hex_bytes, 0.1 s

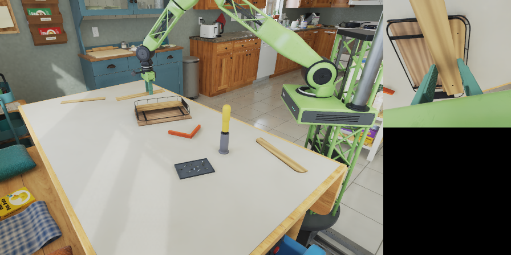R -260 471 1354, -1 100 4, -49 -4 87, 44. Base. Camera 600, 0 47 89, 100 1 0

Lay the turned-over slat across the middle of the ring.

7097628247D57F986FABA800800800
